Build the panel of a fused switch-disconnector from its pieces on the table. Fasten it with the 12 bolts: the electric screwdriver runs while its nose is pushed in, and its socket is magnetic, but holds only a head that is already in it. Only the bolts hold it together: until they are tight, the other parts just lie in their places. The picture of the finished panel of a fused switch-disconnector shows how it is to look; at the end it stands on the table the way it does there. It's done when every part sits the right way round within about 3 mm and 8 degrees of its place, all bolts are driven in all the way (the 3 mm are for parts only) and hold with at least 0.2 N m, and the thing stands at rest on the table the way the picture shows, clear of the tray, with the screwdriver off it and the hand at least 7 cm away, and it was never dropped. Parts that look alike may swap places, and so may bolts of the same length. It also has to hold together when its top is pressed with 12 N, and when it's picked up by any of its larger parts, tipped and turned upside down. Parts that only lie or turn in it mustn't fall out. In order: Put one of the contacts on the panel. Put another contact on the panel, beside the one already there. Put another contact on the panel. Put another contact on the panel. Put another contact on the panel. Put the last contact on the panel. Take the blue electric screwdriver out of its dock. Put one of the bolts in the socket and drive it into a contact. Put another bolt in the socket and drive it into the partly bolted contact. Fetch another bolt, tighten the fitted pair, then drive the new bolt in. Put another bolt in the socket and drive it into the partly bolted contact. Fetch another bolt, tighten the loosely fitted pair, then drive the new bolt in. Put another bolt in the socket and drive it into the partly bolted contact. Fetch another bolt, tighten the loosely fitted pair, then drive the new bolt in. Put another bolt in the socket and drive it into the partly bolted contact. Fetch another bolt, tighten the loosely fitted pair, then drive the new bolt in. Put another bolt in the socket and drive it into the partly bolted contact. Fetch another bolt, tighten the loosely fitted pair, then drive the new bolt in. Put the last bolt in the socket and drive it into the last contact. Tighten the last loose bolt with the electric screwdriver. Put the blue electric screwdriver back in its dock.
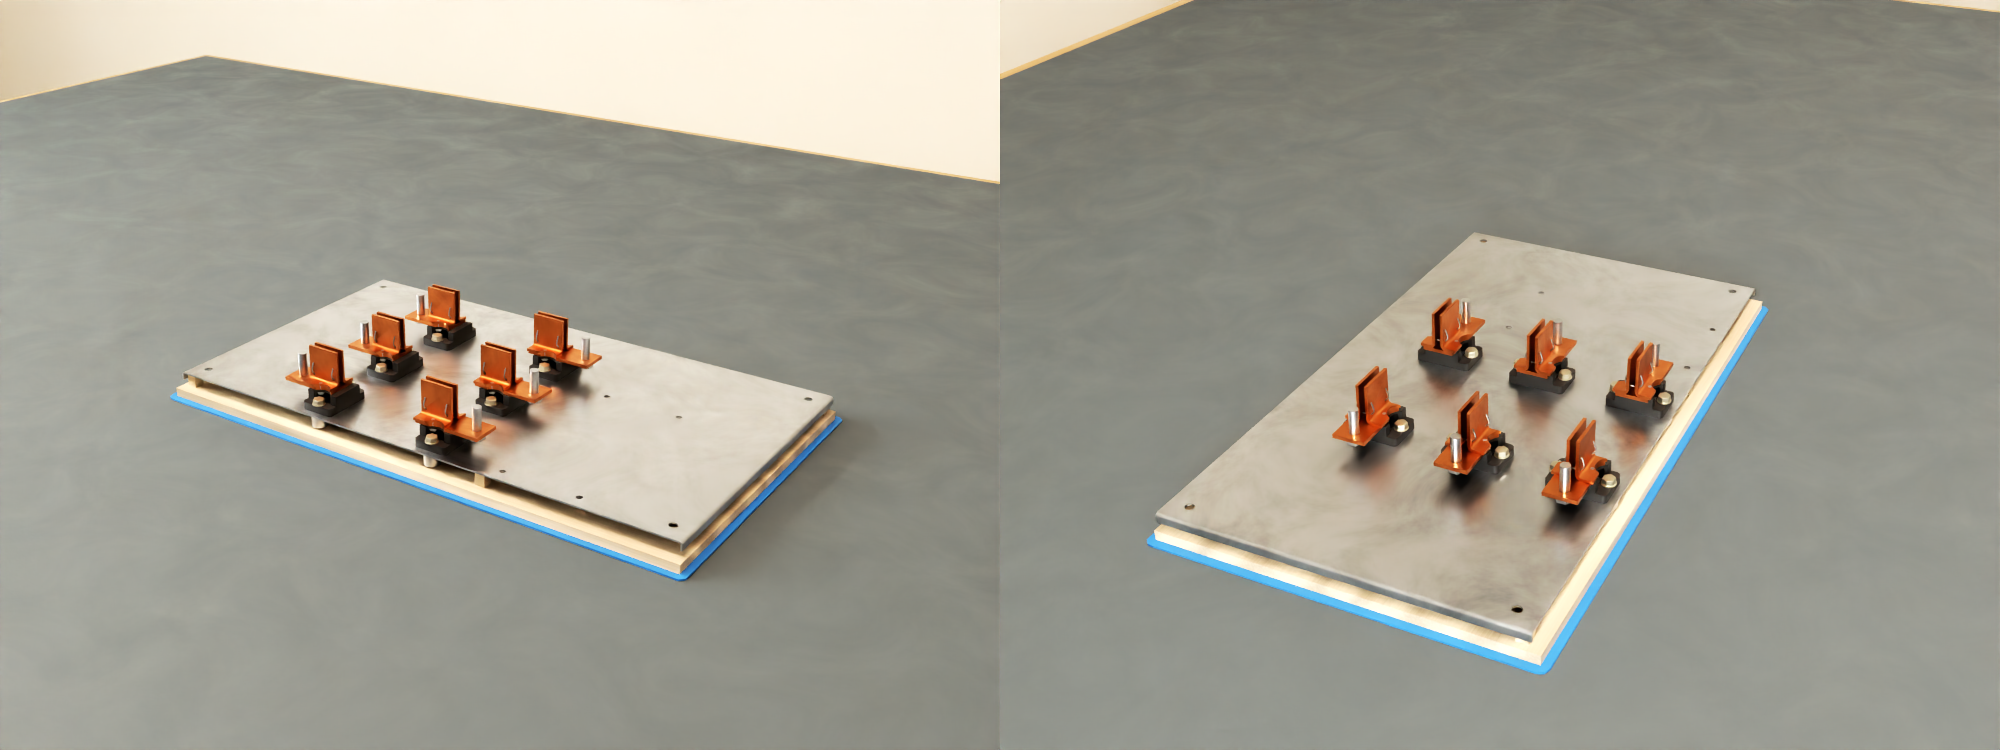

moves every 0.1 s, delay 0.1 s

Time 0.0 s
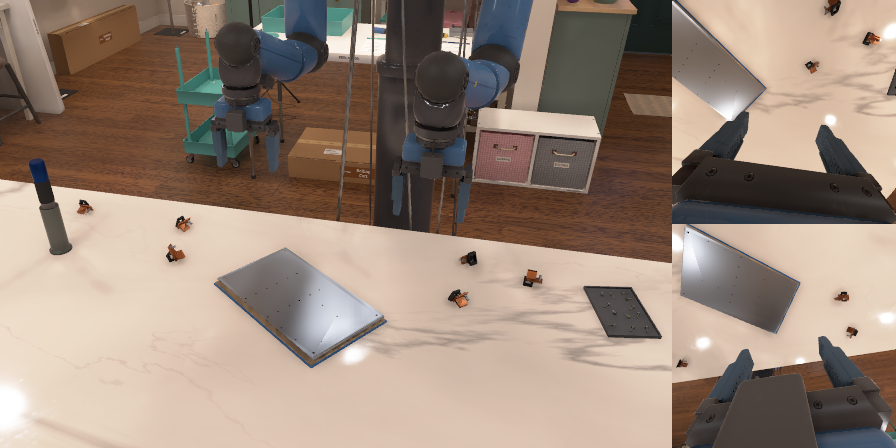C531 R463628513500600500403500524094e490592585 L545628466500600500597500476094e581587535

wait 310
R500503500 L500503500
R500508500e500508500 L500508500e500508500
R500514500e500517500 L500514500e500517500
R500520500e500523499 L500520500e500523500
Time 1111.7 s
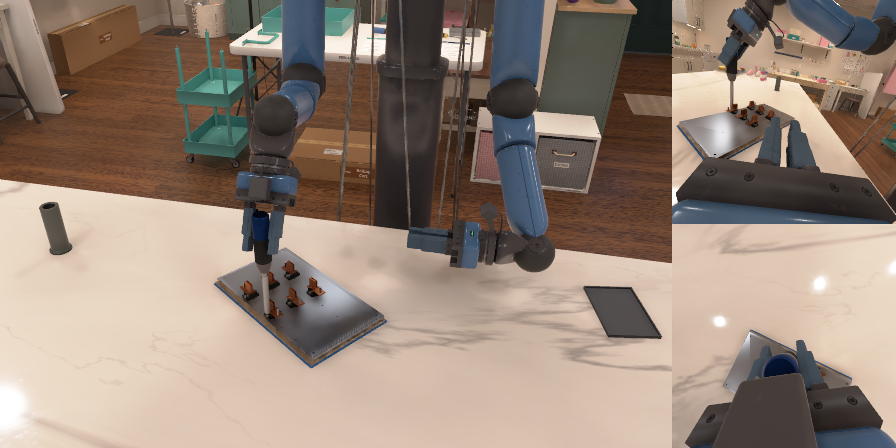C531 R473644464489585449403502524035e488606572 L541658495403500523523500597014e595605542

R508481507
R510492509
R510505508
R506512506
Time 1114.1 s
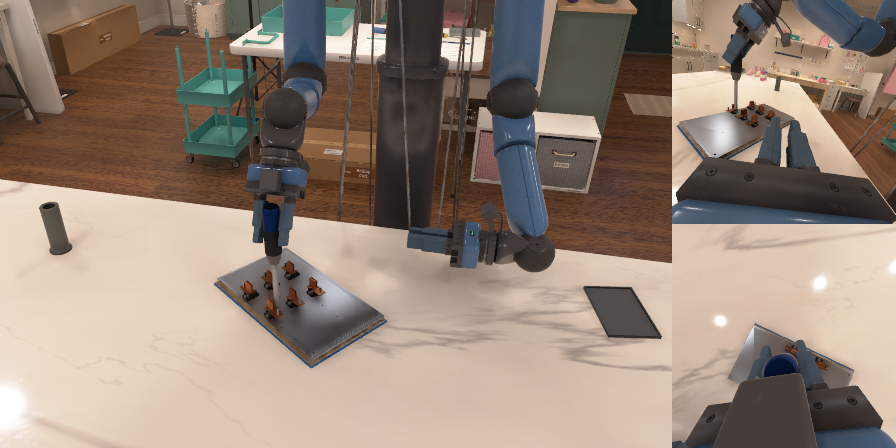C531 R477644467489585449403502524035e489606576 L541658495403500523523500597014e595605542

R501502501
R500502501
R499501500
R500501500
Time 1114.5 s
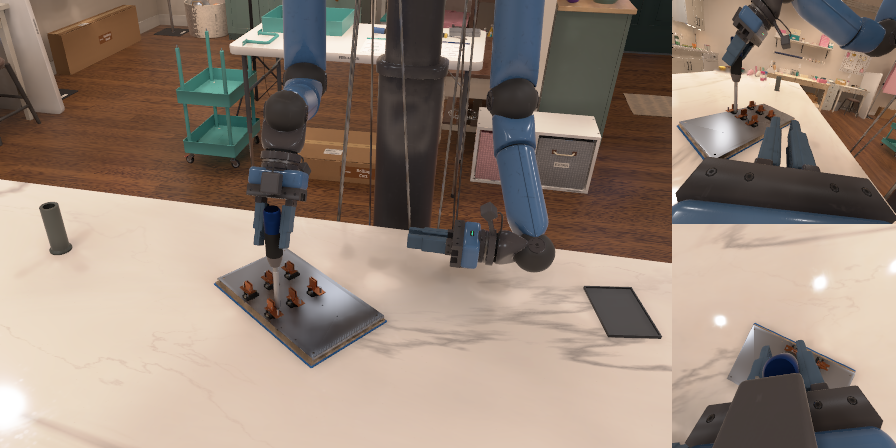C531 R478645468489585449403502524035e489606576 L541658495403500523523500597014e595605542

R500500500
hold
R500500500
hold
R501500501
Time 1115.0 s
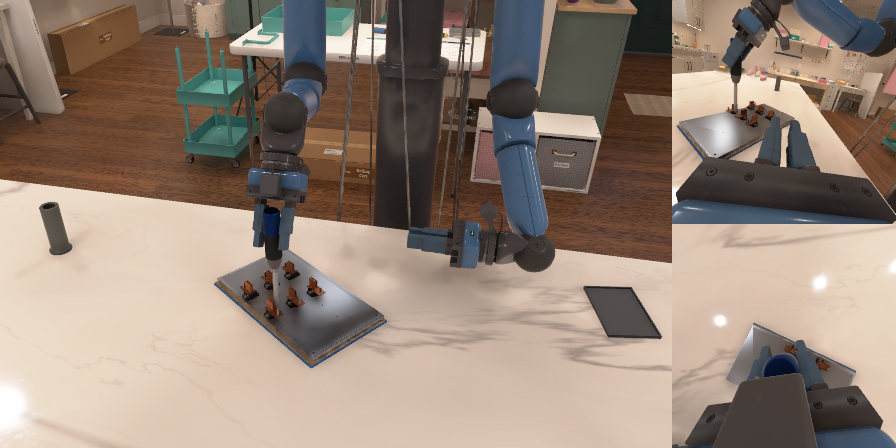C531 R477645467489586449403502524035e489606576 L541658496403500523523500597014e595605542

hold
R501500502
R500500501
hold
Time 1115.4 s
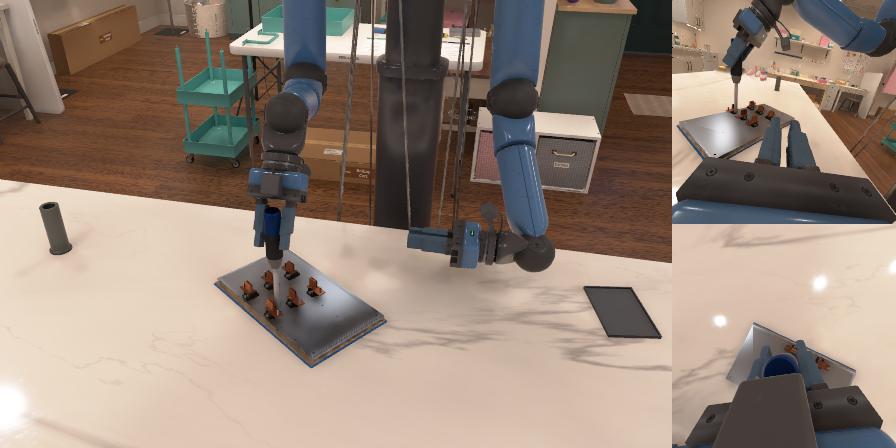C531 R478646468489585449403502524035e489606577 L541658495403500523523500597014e595605542

R499499499
hold
R500499499
R501499500
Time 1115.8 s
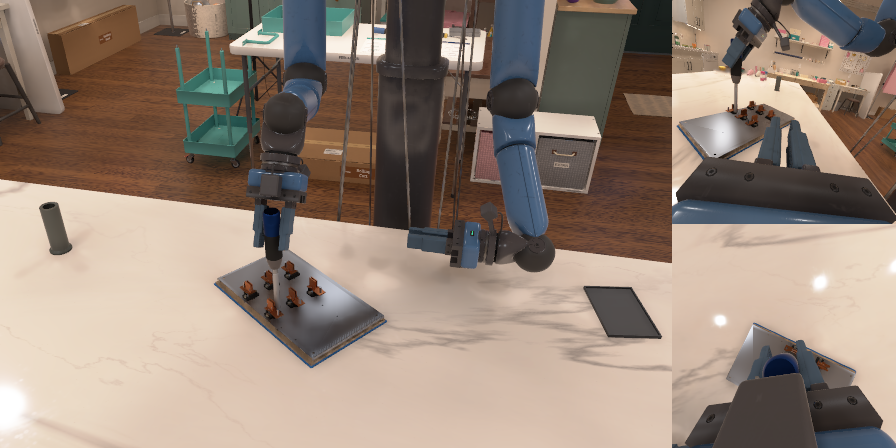C531 R478646467489586450403502524035e489606576 L541658495403500523523500597014e595605542

R502499501
hold
hold
R500500501
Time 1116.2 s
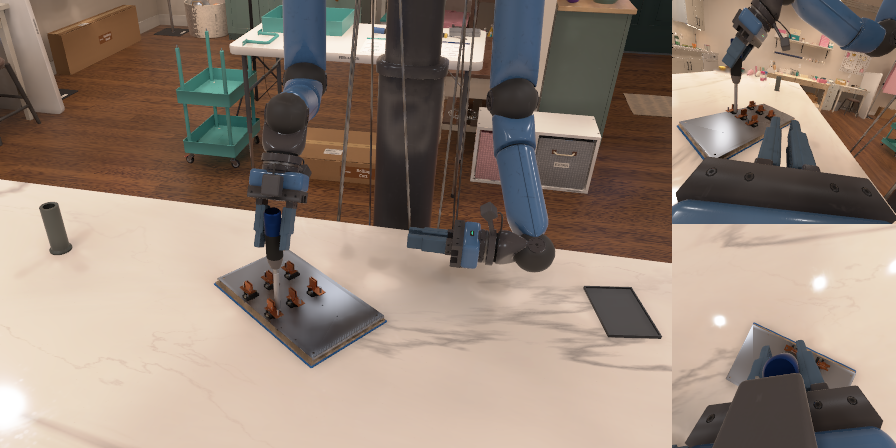C531 R478646468488585449403501524035e489606577 L541658495403500523523500597014e595605542

hold
hold
R500500500
hold
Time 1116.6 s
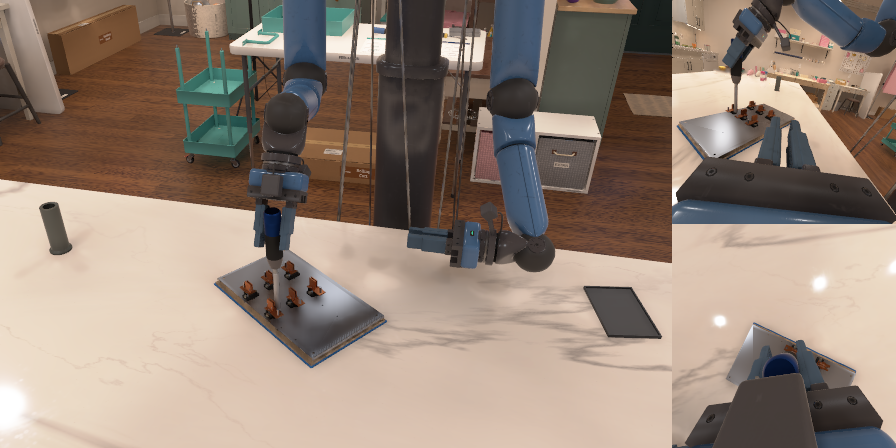C531 R478646468489585449403501524035e489606577 L541658496403500523523500597014e595605542

hold
hold
hold
hold
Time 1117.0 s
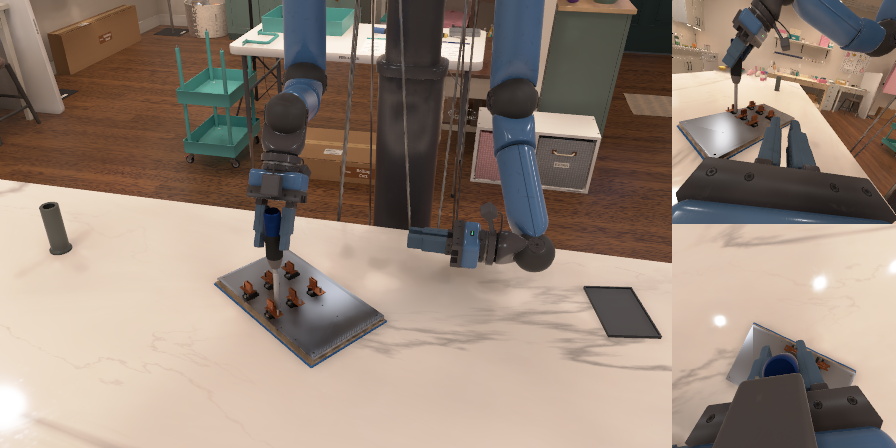C531 R478646468489585449403501524035e489606577 L541658496403500523523500597014e595605542

hold
hold
hold
hold
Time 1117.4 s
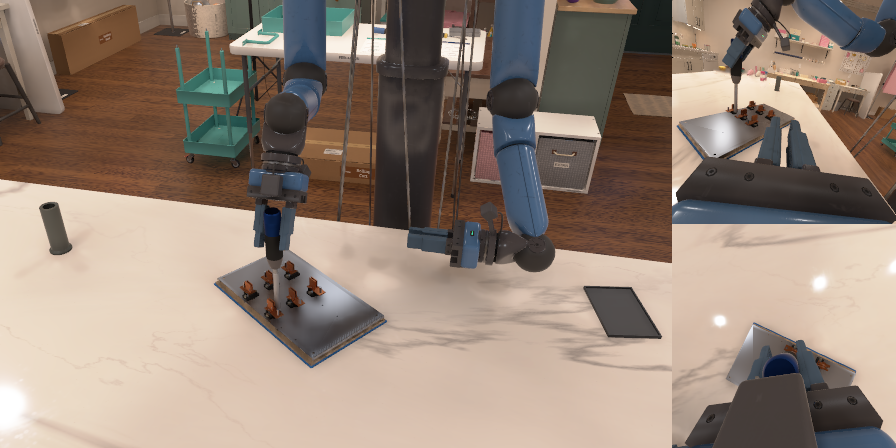C531 R478646468489585449403501524035e489606577 L541658496403500523523500597014e595605542

hold
hold
hold
hold
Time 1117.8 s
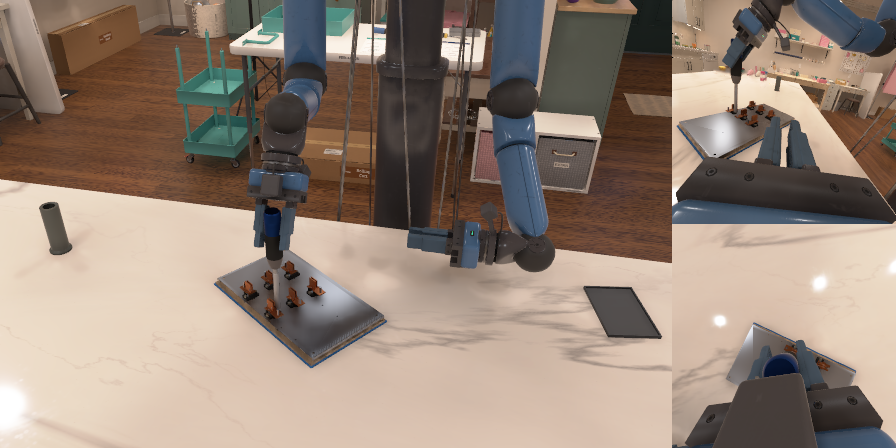C531 R478646468489585449403501524035e489606577 L541658496403500523523500597014e595605542

hold
hold
R500501500
R500503501
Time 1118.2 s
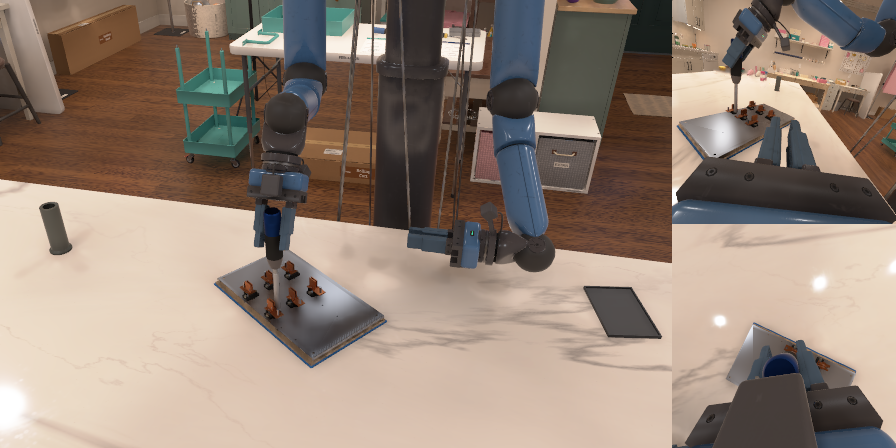C531 R478646468489585449403501524035e489606577 L541658496403500523523500597014e595605542

R500505501
R500506501
R500507501
R500507500
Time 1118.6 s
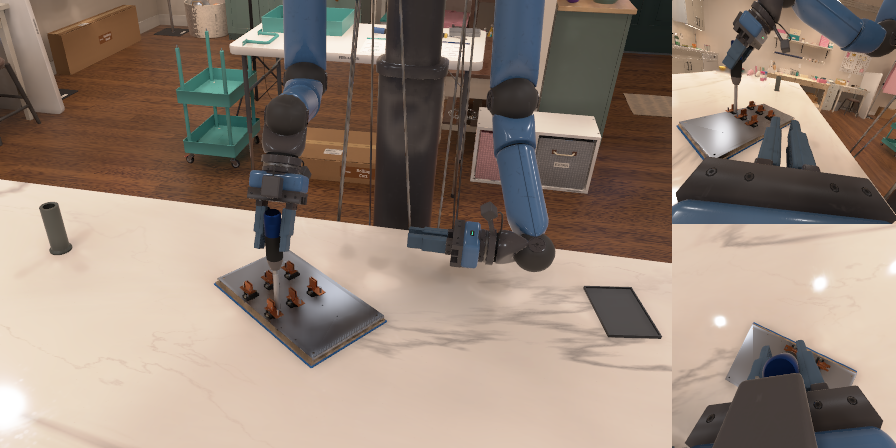C531 R478647468489585449403501524035e489607577 L541658496403500523523500597014e595605542

R500506500
hold
hold
hold
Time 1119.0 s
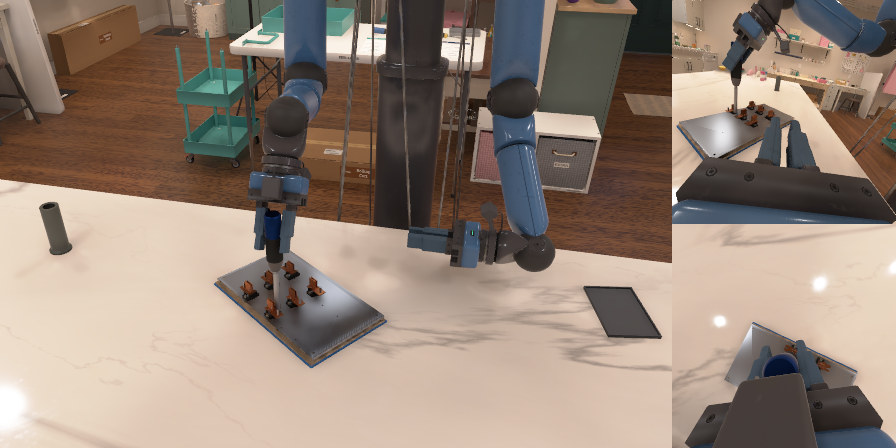C531 R478647468488585449403501524035e489607577 L541657496403500523523500597014e595605542

hold
hold
hold
hold
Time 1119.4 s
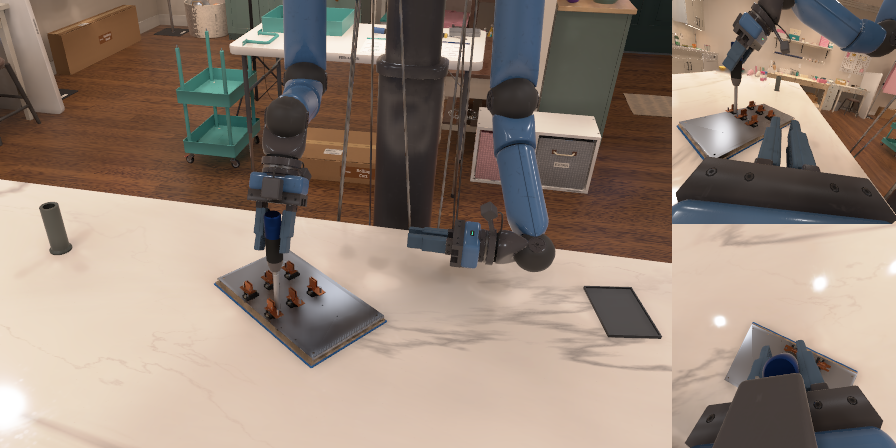C531 R478647468488585449403501524035e489607577 L541657496403500523523500597014e595605542

hold
hold
hold
hold
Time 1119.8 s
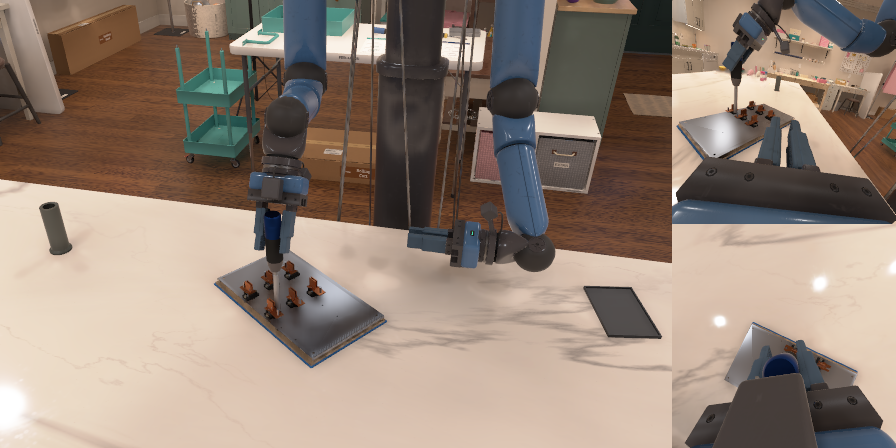C531 R478647468488585449403501524035e489607577 L541657496403500523523500597014e595605542

hold
hold
hold
hold
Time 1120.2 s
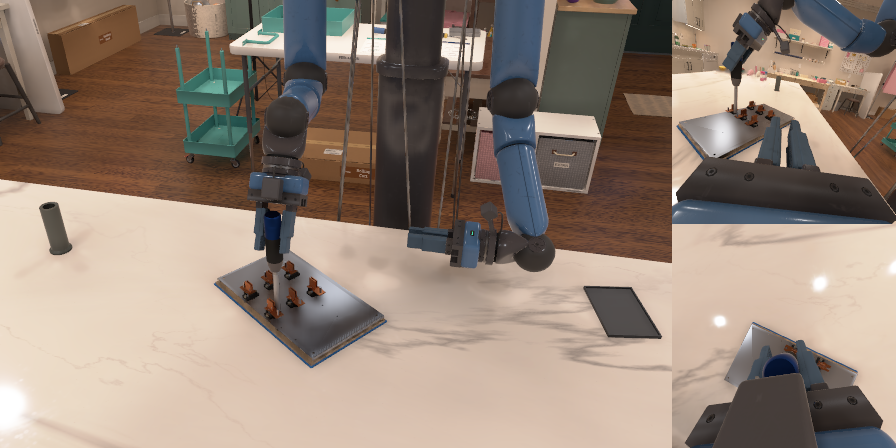C531 R478647468488585449403501524035e489607577 L541657496403500523523500597014e595605542

hold
hold
hold
hold
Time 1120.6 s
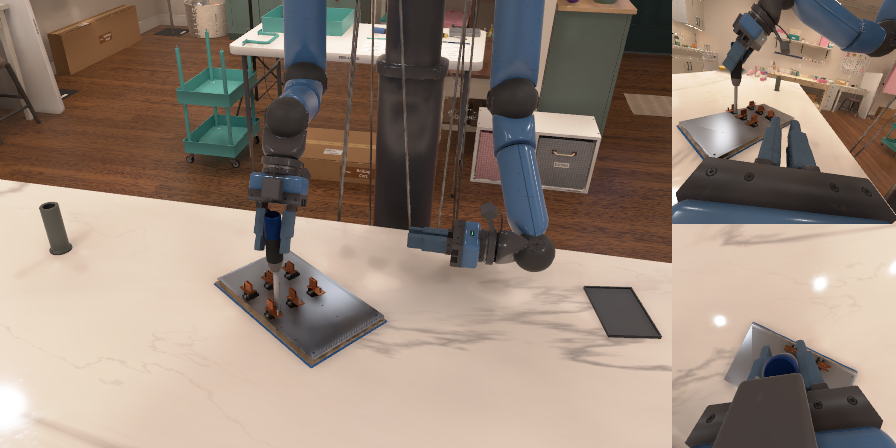C531 R478648468489585449403501523035e489607577 L541657496403500523523500597014e595605542

hold
hold
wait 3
R499502500
R499500500
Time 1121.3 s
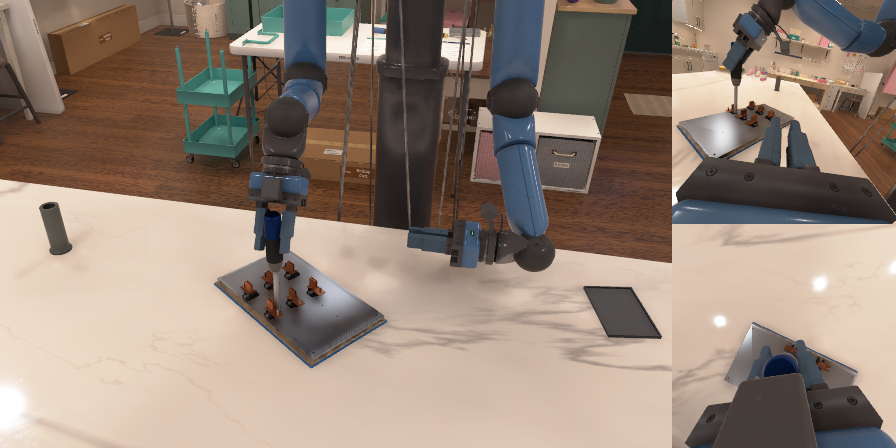C531 R478648468489585449403501524035e489607577 L541657496403500523523500597014e595605542

R500499499
R500499499
hold
hold
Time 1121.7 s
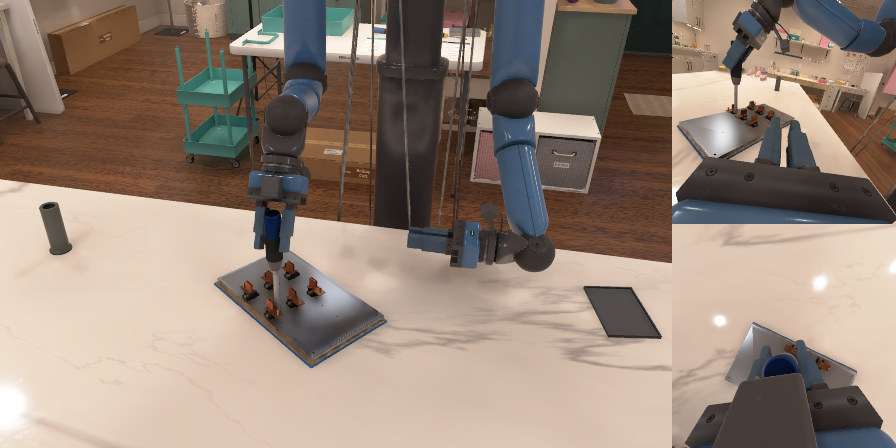C531 R478647468489586449403501524035e489607577 L541658496403500523523500597014e595605542

hold
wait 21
R500499500
R500498500
R500496500
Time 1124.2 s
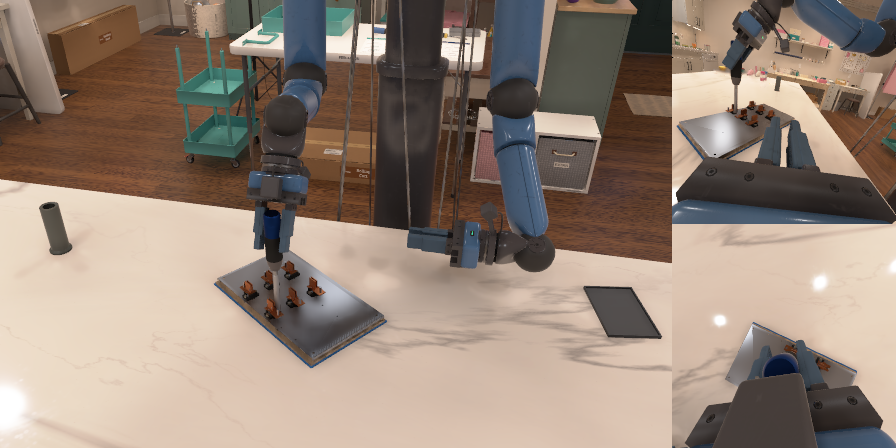C531 R478647468489586449403502524035e489606577 L541658495403500523523500597014e595605542

R500494500
R500493500
hold
hold
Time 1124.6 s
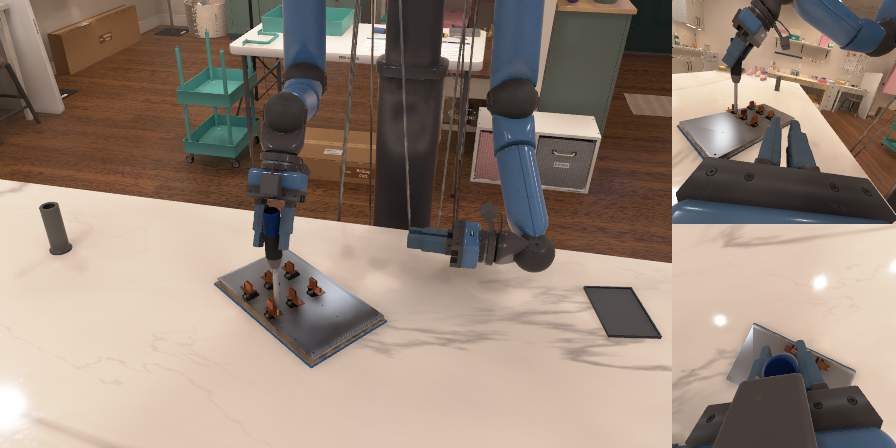C531 R478645467489586449403502524035e489606576 L541658495403500523523500597014e595605542

hold
hold
hold
R501499501
hold
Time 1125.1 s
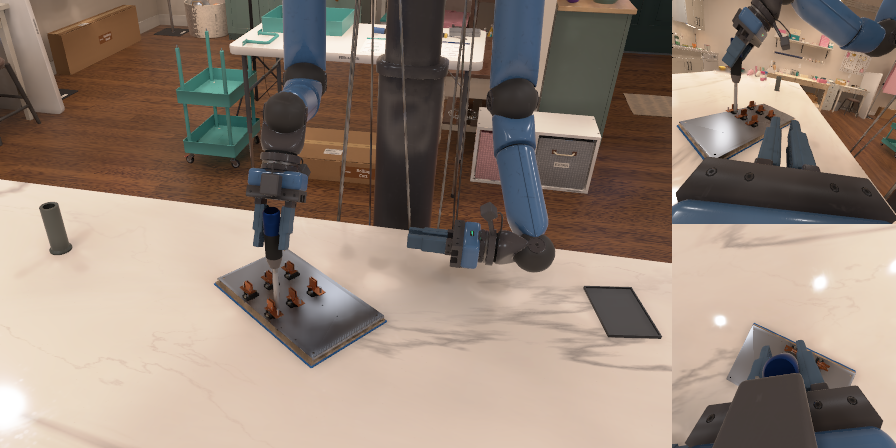C531 R477645467489585449403502524035e489606576 L541658495403500523523500597014e595605542

hold
hold
hold
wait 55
R500497500
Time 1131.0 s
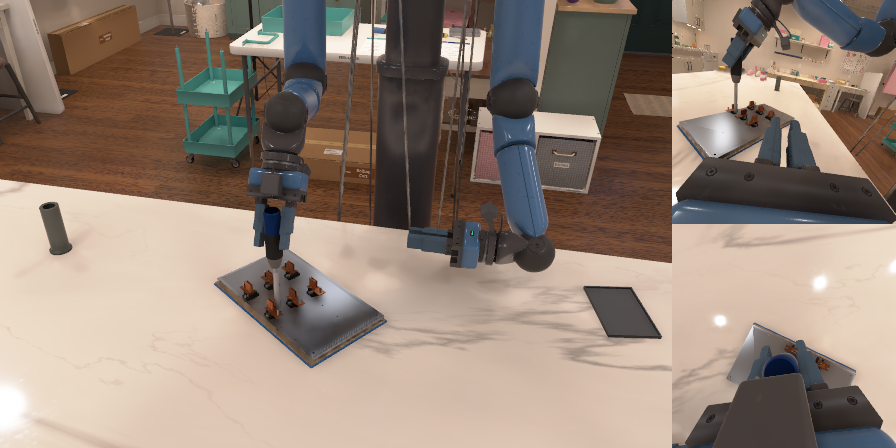C531 R478645468489585449403502524035e489606576 L541658495403500523523500597014e595605542

R500490500
R499482501
R494476503
R485474506500501500500
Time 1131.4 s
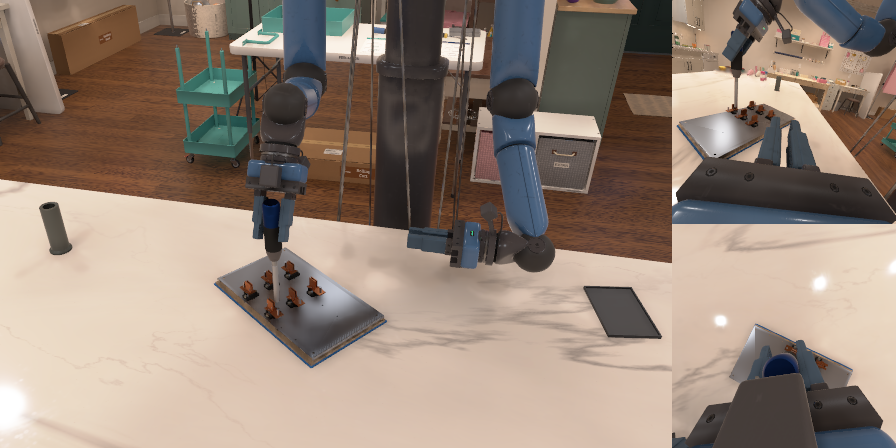C531 R477640468489585449403502524035e489606576 L541658495403500523523500597014e595605542

R470480514500502500500
R459488521500503500500
R453491524500503500500
R452491523500503500500
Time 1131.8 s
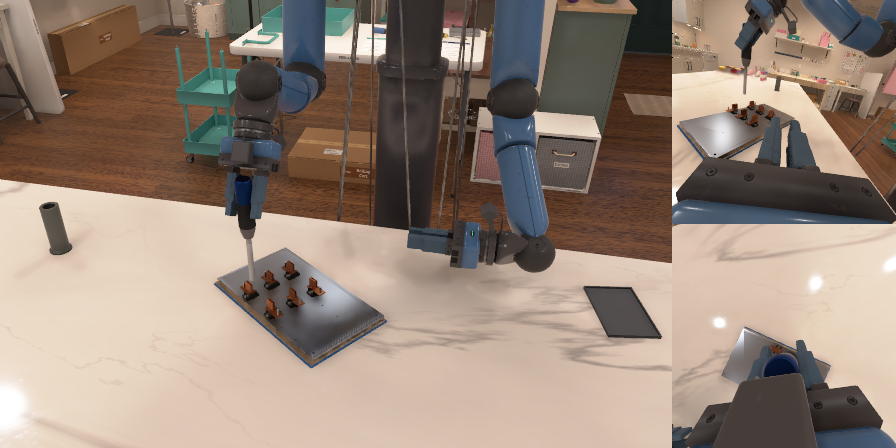C531 R463633475488586450404502527035e488607578 L541658495403500523523500597014e595605542

R452493521500503501500
R453495521500504501500
R453494521500504500500
R452493521500503500500
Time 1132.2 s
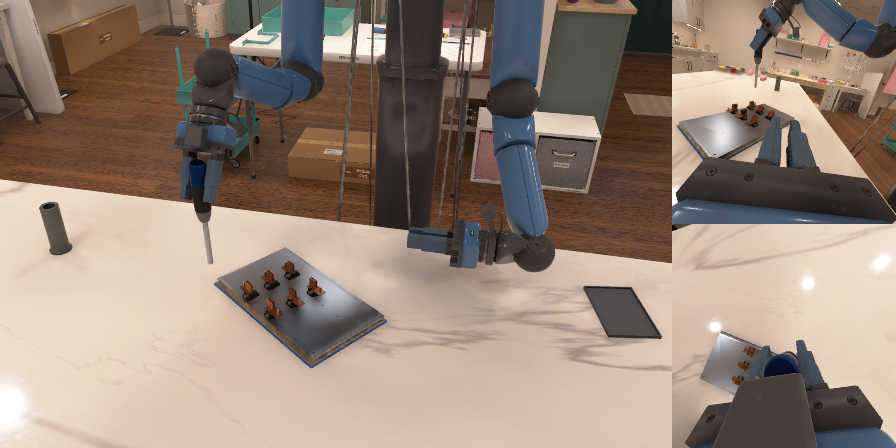C531 R442630484485585450405502532035e487607580 L541658495403500523523500597014e595605542

R451493522500503501500
R452492523500503501500
R453492525500504500500
R453492525500504500500
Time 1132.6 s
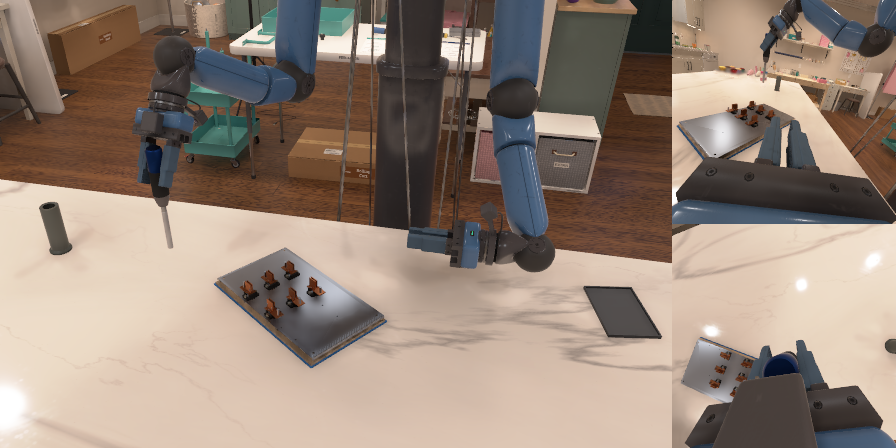C531 R421627494483585450407502536035e483606578 L541658495403500523523500597014e595605542

R454493523501503500500
R454494521501503501500
R453495521500503501500
R452494521500503500500
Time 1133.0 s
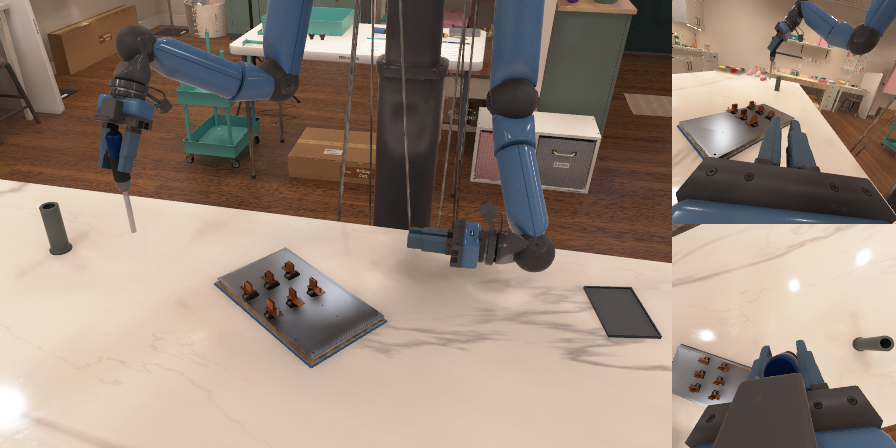C531 R400625504481585452408502540035e474605574 L541658495403500523523500597014e595605542

R452493522500504500500
R453492522500504501500
R454492523500503501500
R455492524500503500500
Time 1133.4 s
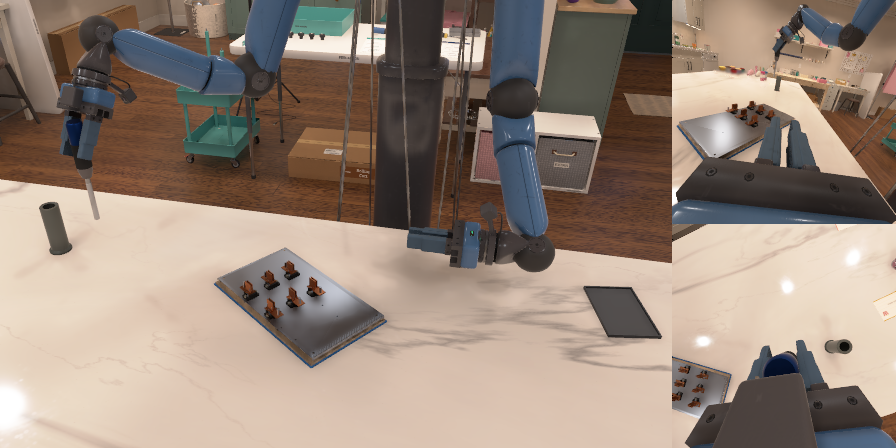C531 R379622513478585452410502544035e461601572 L541658495403500523523500597014e595605542

R456494523500503500500
R458496521500503500500
R463496518
R468495516
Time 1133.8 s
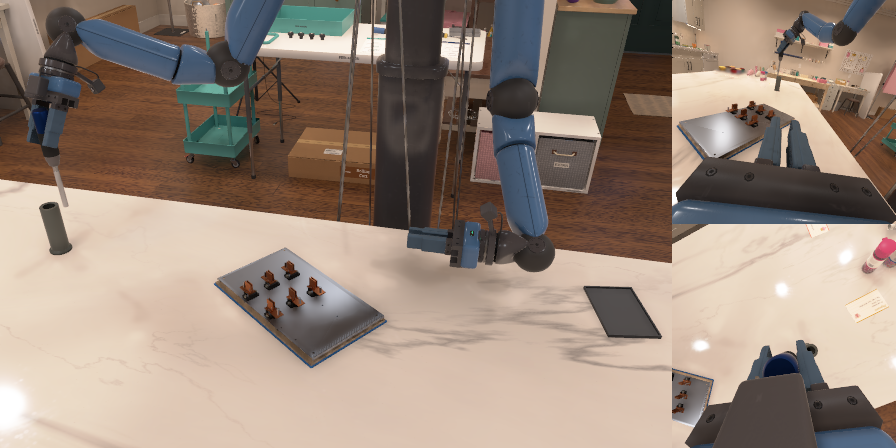C531 R362621522477585453412503547035e448596573 L541658496403500523523500597014e595605542

R476496512
R484497508
R493498504
hold
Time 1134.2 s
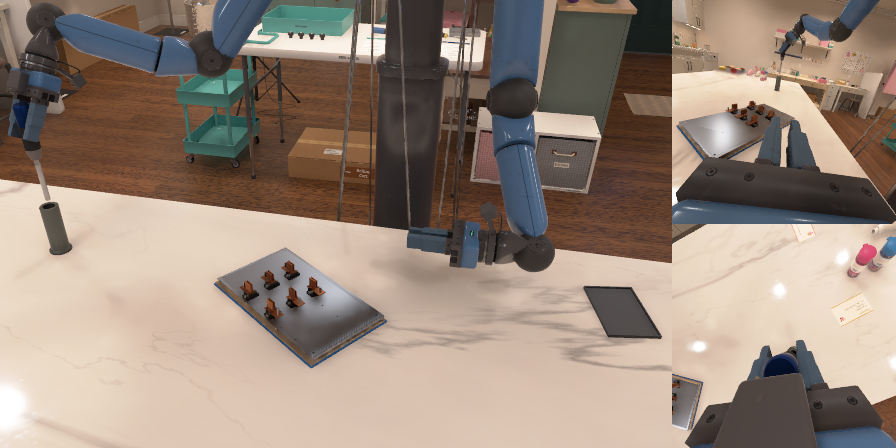C531 R350620528477585453412503548035e439590573 L541658496403500523523500597014e595605542

hold
hold
hold
hold
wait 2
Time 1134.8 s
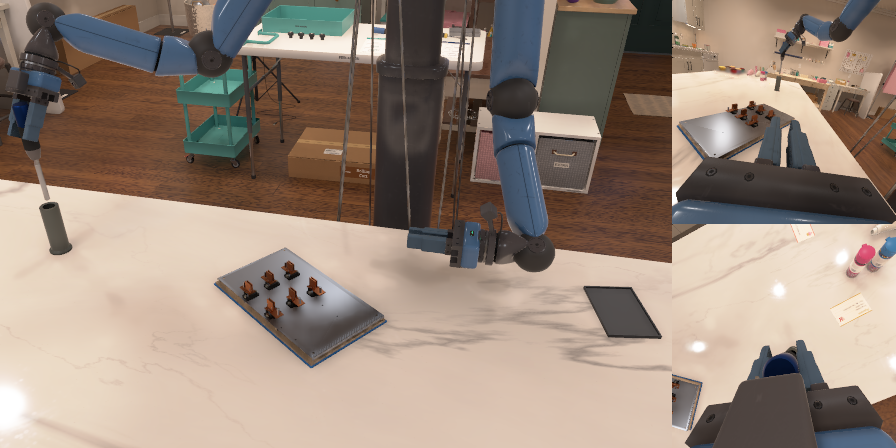C531 R350620528477585453412503548035e439590574 L541658495403500523523500597014e595605542

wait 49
R500501501
R500509500
R500516500
R500521500
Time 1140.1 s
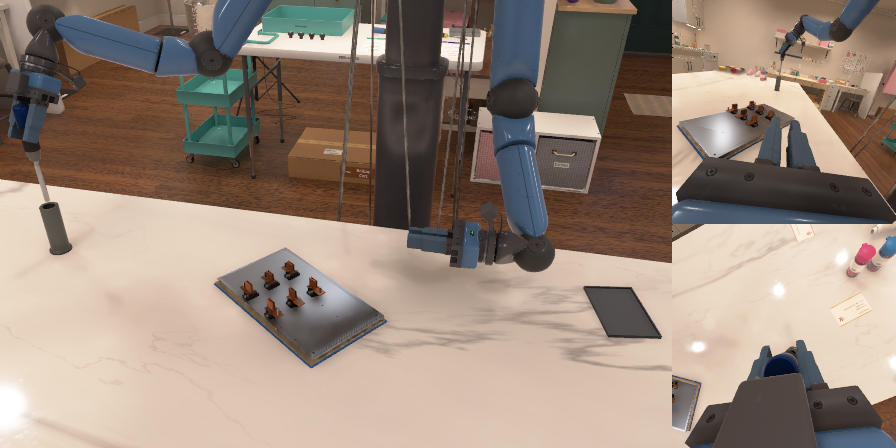C531 R350621528477585453412503548035e439590574 L541658495403500523523500597014e595605542

R500525500
R501529500
R501530500
R500527501
